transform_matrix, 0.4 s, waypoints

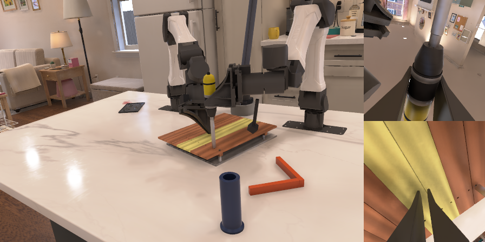R 346 65 56, 36 25 -90, 39 83 39, 9. L 432 127 180, 43 -90 0, 90 43 -1, 32. Camera 1110 585 411, -73 -60 -32, -61 79 -10
right matrix: -0.846 0.390 0.363 0.346 0.491 0.835 0.248 0.065 -0.206 0.388 -0.898 0.056; gripper: 0.009
left matrix: -0.010 0.903 0.430 0.432 -0.001 0.430 -0.903 0.127 -1.000 -0.010 -0.003 0.180; gripper: 0.032

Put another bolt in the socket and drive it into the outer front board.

right matrix: -0.847 0.394 0.357 0.346 0.492 0.836 0.244 0.065 -0.202 0.382 -0.902 0.056
left matrix: -0.004 0.902 0.432 0.432 -0.002 0.432 -0.902 0.127 -1.000 -0.004 0.000 0.178; gripper: 0.026
